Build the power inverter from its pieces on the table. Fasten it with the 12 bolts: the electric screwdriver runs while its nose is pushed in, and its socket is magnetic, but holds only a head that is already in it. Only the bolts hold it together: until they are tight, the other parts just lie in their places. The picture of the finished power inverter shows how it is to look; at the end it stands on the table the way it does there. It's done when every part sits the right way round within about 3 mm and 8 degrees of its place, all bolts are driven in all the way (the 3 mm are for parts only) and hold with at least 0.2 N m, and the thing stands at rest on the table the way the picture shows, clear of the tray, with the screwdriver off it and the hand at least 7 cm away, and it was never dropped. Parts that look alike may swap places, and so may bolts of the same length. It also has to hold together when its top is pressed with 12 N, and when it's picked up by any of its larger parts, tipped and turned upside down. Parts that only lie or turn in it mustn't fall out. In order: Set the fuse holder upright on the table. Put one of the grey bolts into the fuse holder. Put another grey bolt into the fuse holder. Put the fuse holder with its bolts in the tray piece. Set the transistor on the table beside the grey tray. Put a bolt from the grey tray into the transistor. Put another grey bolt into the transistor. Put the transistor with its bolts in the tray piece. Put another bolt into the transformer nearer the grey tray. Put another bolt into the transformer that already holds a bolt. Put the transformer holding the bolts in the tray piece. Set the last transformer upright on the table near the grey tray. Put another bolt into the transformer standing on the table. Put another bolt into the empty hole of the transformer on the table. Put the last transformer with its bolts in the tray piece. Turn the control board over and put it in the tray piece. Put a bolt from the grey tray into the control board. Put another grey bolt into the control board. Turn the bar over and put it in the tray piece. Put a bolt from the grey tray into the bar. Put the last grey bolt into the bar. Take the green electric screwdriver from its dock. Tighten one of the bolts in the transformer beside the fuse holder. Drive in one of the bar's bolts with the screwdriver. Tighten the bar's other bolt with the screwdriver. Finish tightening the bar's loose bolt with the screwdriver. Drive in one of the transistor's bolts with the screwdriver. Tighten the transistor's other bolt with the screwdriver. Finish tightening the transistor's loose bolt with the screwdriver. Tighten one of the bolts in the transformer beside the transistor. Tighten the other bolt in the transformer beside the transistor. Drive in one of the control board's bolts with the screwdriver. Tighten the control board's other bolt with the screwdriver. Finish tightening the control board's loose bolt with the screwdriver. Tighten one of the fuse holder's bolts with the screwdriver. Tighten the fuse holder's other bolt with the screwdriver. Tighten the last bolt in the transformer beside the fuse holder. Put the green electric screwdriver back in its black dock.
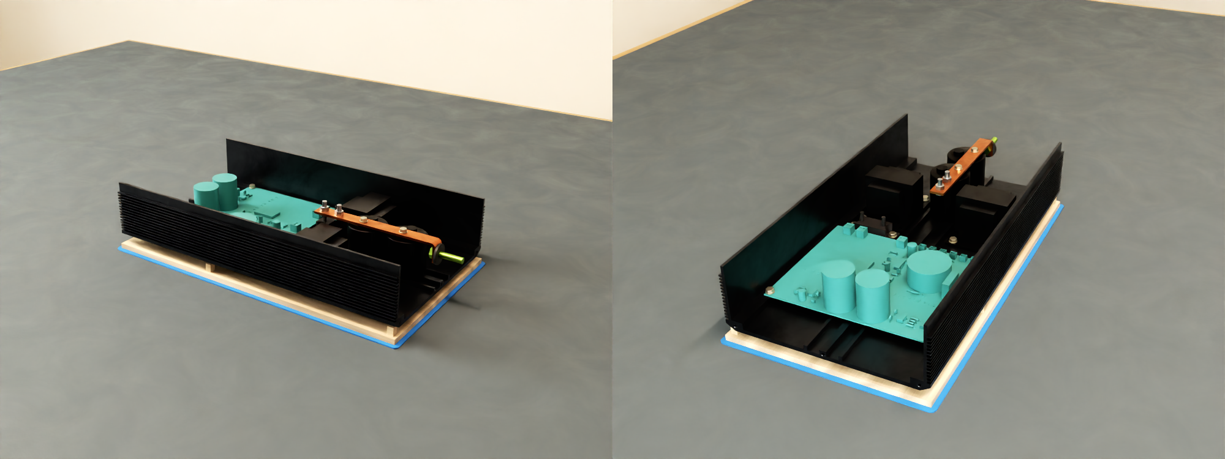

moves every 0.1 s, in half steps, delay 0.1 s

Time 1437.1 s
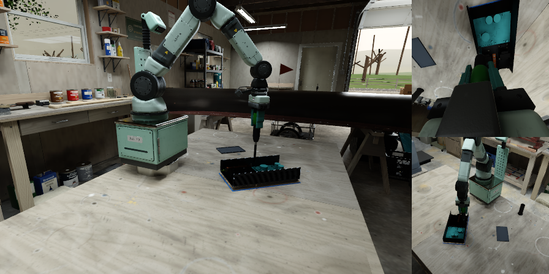C515 R561546485500600500526500404036e500433480

R564464455
R570476444
R574494440
R576510441
R569524448
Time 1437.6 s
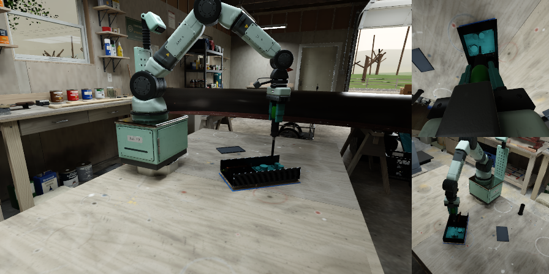C515 R579540471500600501526501404036e510442473

R558534456
R541538465
R526536477
R513528487
R503518494
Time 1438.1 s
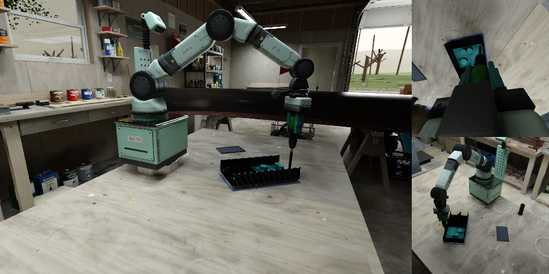C515 R591549462500600501526501404036e519454469

R500508496
hold
R500498500
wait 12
R500500500
R500504500
